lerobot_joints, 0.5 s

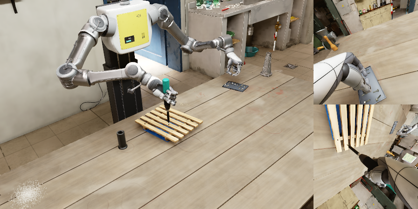R joints 41 57 -48 111 37 -40 -67, 746 -230 246, 95 -9 -31, -7 88 -47, 0, tips 25 80 121, 25 85 104, 5 49 80, -12 46 77. L joints -2 40 6 115 42 -74 29, 529 469 87, 1 -26 -97, -98 -21 5, 0, tips 18 -40 122, 19 -62 124, 7 -47 80, -11 -44 71. Torso joints 751. Base. Camera 1603 -912 876, -71 50 -50, 61 79 -7
{"right_j1.pos": 40.7, "right_j2.pos": 56.7, "right_j3.pos": -48.2, "right_j4.pos": 111.4, "right_j5.pos": 37.4, "right_j6.pos": -40.0, "right_j7.pos": -66.8, "right_grip.pos": 0, "right_thumb_x.pos": 24.6, "right_thumb_y.pos": 80.3, "right_thumb_z.pos": 121.3, "right_index_x.pos": 25.3, "right_index_y.pos": 84.7, "right_index_z.pos": 104.2, "right_middle_x.pos": 5.5, "right_middle_y.pos": 48.7, "right_middle_z.pos": 80.2, "right_ring_x.pos": -12.4, "right_ring_y.pos": 46.4, "right_ring_z.pos": 77.4, "left_j1.pos": -2.1, "left_j2.pos": 40.5, "left_j3.pos": 6.4, "left_j4.pos": 114.6, "left_j5.pos": 41.7, "left_j6.pos": -73.7, "left_j7.pos": 28.6, "left_grip.pos": 0, "left_thumb_x.pos": 17.9, "left_thumb_y.pos": -39.6, "left_thumb_z.pos": 122.0, "left_index_x.pos": 18.7, "left_index_y.pos": -62.4, "left_index_z.pos": 124.0, "left_middle_x.pos": 6.9, "left_middle_y.pos": -46.7, "left_middle_z.pos": 79.7, "left_ring_x.pos": -10.7, "left_ring_y.pos": -43.6, "left_ring_z.pos": 71.3, "t1.pos": 750.8, "forward.pos": 0.0, "left.pos": 0.0, "turn_left.pos": 0.0}

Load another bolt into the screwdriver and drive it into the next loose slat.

{"right_j1.pos": 38.2, "right_j2.pos": 56.6, "right_j3.pos": -49.5, "right_j4.pos": 108.1, "right_j5.pos": 37.6, "right_j6.pos": -35.2, "right_j7.pos": -69.5, "right_grip.pos": 0, "right_thumb_x.pos": 28.2, "right_thumb_y.pos": 95.9, "right_thumb_z.pos": 109.0, "right_index_x.pos": 25.1, "right_index_y.pos": 78.4, "right_index_z.pos": 103.2, "right_middle_x.pos": 5.9, "right_middle_y.pos": 48.7, "right_middle_z.pos": 76.3, "right_ring_x.pos": -12.5, "right_ring_y.pos": 46.5, "right_ring_z.pos": 73.1, "left_j1.pos": -6.8, "left_j2.pos": 39.7, "left_j3.pos": 2.1, "left_j4.pos": 113.8, "left_j5.pos": 24.6, "left_j6.pos": -69.6, "left_j7.pos": 27.6, "left_grip.pos": 0, "left_thumb_x.pos": 17.8, "left_thumb_y.pos": -39.3, "left_thumb_z.pos": 122.1, "left_index_x.pos": 19.2, "left_index_y.pos": -61.5, "left_index_z.pos": 123.6, "left_middle_x.pos": 6.8, "left_middle_y.pos": -46.8, "left_middle_z.pos": 79.3, "left_ring_x.pos": -10.7, "left_ring_y.pos": -43.6, "left_ring_z.pos": 71.5, "t1.pos": 751.0, "forward.pos": 0.0, "left.pos": -0.1, "turn_left.pos": 0.0}
